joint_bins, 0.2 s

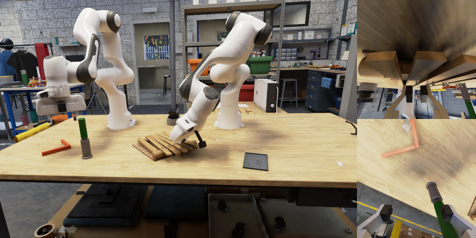R joints 46 2 -56 143 3 36 -46, 521 -441 179, 1 0 -100, -56 83 0, 80. L joints -27 37 49 133 11 32 -117, 478 100 65, -32 -46 -83, 82 -57 0, 12. Camera 1460 197 436, -96 -11 -26, -10 99 -4

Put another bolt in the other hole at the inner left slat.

128 128 128 128 128 128 128 254 124 122 131 131 135 129 137 38
